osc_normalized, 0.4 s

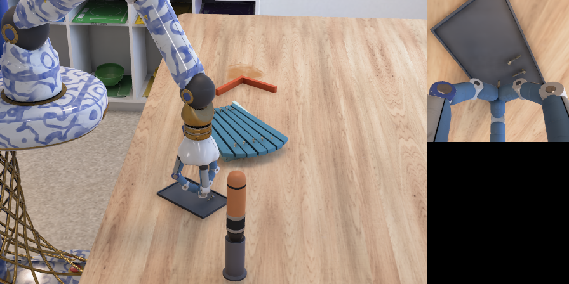R 492 -229 34, 0 0 -100, 99 -14 0, 0, tips 0 -8 131, 7 4 132, -7 4 132. Base. Camera 632 -1567 903, -7 87 -48, 100 8 0

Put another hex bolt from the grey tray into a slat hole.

[0.142, 0.366, 0.245, -0.015, -0.022, 0.043, 1.00, 0.000, 0.000, 0.000, 0.000, 0.000, 0.006, -0.006, 0.005, 0.006, 0.000, 0.000, 0.000]
